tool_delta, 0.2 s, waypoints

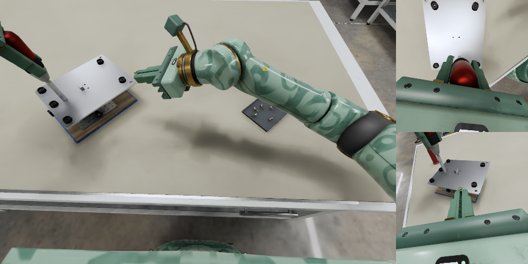R -133 306 332, -89 37 26, 26 -4 96, 3. L -344 261 320, 23 96 16, 56 1 -83, 36. Base. Camera 454, 0 86 51, 100 0 0

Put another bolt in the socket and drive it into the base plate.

R517495519499512504497 L499500505499500500464 B500499500
